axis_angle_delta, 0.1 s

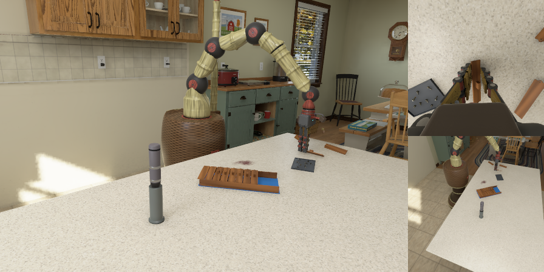R 589 273 26, 0 0 -100, -4 100 0, 23. Base. Camera 1307 -1064 474, -72 64 -27, 66 75 2

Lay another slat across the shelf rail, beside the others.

position: 0.1 -0.2 -0.3; rotation: -0.48 0.88 -0.03 0.3; gripper: 2.7
base: 0.0 0.0 0.0
